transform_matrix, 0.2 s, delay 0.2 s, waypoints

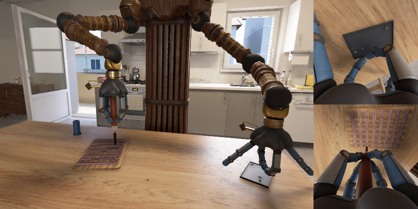R 661 -110 185, 5 0 -100, -86 51 -5, 22, tips 0 -20 179, 21 -2 178, 2 21 177, -20 3 177. L 685 512 33, 0 0 -100, -100 -3 0, 5, tips 0 12 163, 146 0 158, 0 -12 162, -145 0 159. Base. Camera 1362 241 408, -96 -21 -20, -22 98 1
right matrix: -0.514 -0.856 0.052 0.661 -0.858 0.514 -0.001 -0.110 -0.026 -0.046 -0.999 0.185; gripper: 0.022; thumb: 0.000 -0.020 0.179; index: 0.021 -0.002 0.178; middle: 0.002 0.021 0.177; ring: -0.020 0.003 0.177
left matrix: 0.032 -1.000 0.001 0.685 -0.999 -0.032 -0.003 0.512 0.003 0.000 -1.000 0.033; gripper: 0.005; thumb: 0.000 0.012 0.163; index: 0.146 0.000 0.158; middle: 0.000 -0.012 0.162; ring: -0.145 0.000 0.159
base: 0.000 0.000 0.000

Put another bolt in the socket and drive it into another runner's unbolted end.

right matrix: -0.514 -0.856 0.050 0.660 -0.858 0.514 -0.001 -0.110 -0.025 -0.044 -0.999 0.186; gripper: 0.006; thumb: 0.000 0.010 0.159; index: -0.020 0.000 0.147; middle: 0.000 -0.018 0.149; ring: 0.018 0.000 0.149
left matrix: 0.032 -0.999 -0.001 0.684 -0.997 -0.032 -0.065 0.501 0.064 0.003 -0.998 0.012; ring: -0.147 0.000 0.157
base: 0.000 0.000 0.001
